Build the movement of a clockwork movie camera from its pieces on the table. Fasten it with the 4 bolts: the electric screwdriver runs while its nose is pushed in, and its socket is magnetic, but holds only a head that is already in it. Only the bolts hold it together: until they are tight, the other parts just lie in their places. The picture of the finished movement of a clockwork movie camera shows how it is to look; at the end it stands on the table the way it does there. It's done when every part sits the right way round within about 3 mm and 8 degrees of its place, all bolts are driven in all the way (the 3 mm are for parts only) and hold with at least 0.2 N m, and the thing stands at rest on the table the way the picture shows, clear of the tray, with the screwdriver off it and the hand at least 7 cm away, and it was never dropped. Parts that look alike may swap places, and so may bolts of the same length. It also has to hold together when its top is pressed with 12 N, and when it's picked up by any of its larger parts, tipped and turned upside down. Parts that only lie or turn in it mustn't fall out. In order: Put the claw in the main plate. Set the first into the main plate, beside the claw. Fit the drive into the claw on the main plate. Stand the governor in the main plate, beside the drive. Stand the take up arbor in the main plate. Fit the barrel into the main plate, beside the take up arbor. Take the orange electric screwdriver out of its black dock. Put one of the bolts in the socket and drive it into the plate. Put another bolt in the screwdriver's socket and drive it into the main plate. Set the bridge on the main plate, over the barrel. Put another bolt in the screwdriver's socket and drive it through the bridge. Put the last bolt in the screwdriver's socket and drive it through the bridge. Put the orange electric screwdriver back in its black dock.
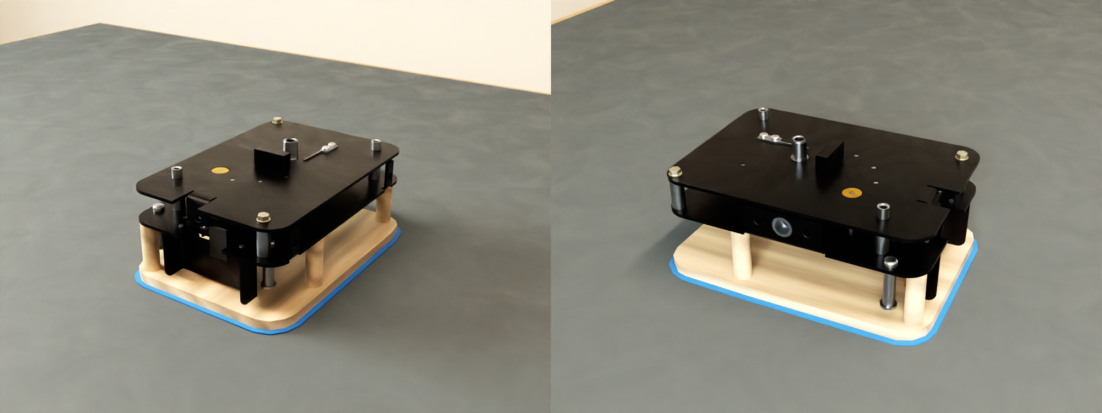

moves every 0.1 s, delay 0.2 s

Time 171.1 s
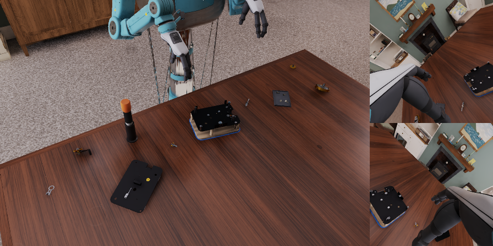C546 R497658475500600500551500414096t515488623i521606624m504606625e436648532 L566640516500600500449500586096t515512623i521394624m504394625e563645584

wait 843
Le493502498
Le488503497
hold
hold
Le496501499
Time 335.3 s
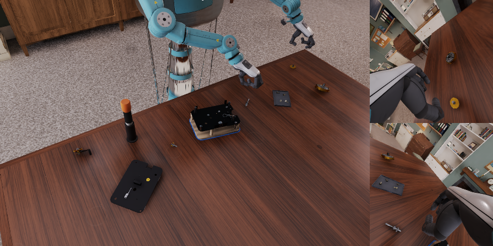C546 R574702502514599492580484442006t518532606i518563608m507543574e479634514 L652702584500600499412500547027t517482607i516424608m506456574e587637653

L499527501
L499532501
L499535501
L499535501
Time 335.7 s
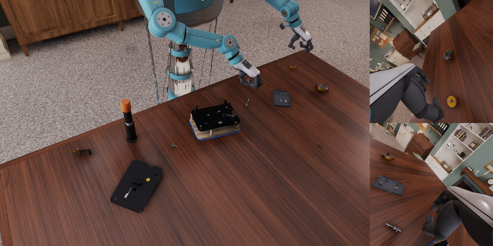C546 R574702502514599492580484442006t518532606i518563608m507543574e479634514 L652711584500600500412500547027t517482607i516424608m506456574e586640648

L499531501
L499525501500499500500
L499520500
L500516500
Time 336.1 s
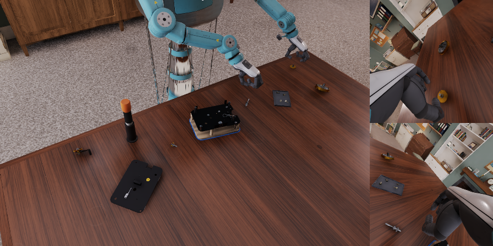C546 R574702502513599492580484442006t518532606i518563608m507543574e479634514 L652725585500600500412500547027t517482607i516424608m506456574e585643641

L501514500
L500512500
L499508500
L500504500
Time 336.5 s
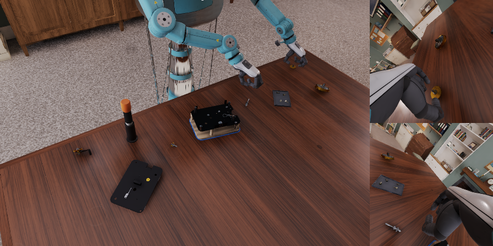C546 R574702502514599492580484442006t518532606i518563608m507543574e479634514 L652732585500600500412500547027t517482607i516424608m506456574e585644637

hold
L500501501
hold
hold
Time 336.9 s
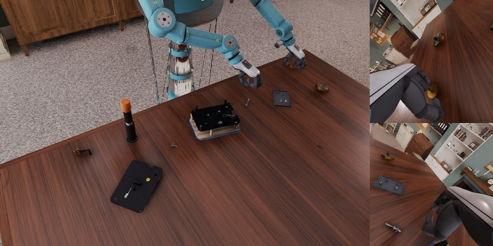C546 R574702502514599492580484442006t518532606i518563608m507543574e479634514 L652734585500600500412500547027t517482607i516424608m506456574e585645636

Le496502498
hold
hold
hold
hold
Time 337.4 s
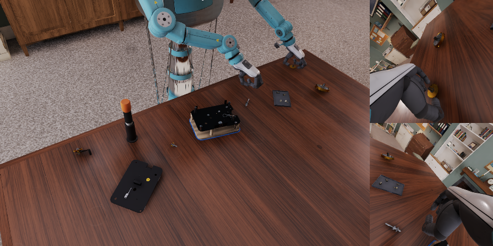C546 R574702502514599492580484442006t518532606i518563608m507543574e479633514 L652734585500600500412500547027t517482607i516424608m506456574e584645635

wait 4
Lt500497500i500502500
Lt500495500i500505500
hold
Li500505500
Lt500498500i500505500
Li500505500
Lt500504500i501505500
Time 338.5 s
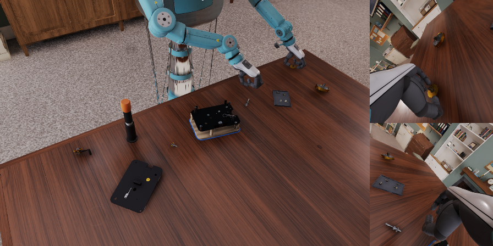C546 R574702502514599492580484442006t518532606i518563608m507543574e479633514 L652734585500600500412500547020t516478607i517430608m506456574e584645635

Lt500501500i500501500
Lt500498499i500502499m500500499
Lt500495499i500502499m500500497
Li501503499
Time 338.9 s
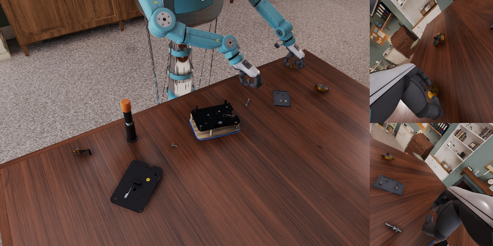C546 R574702502514599492580484442006t518532606i518563608m507543574e479633514 L652734585500600500412500547019t516479607i517434608m506456574e584645635

Li501504499m500500497
Lm500500497
Lm500500497
Lt500497499m500500497
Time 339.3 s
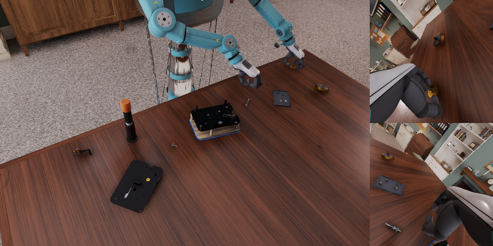C546 R574702502514599492580484442006t518532606i518563608m507543574e479633514 L651734585500600500412500547017t517476607i518433608m506456571e584645635

Lm500500497
Lm500500497
Lm500500497
Lm500499498
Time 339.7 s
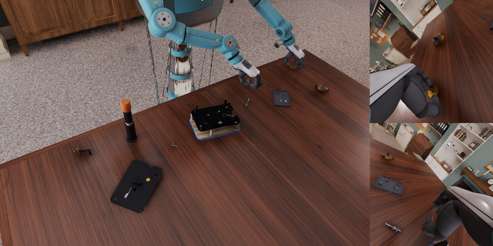C546 R574702502514599492580484442006t518532606i518563608m507543574e479633514 L651733585500600500412500547017t517476607i518433608m506456567e584645635

hold
hold
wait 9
L501500499
R503496499 L501494499
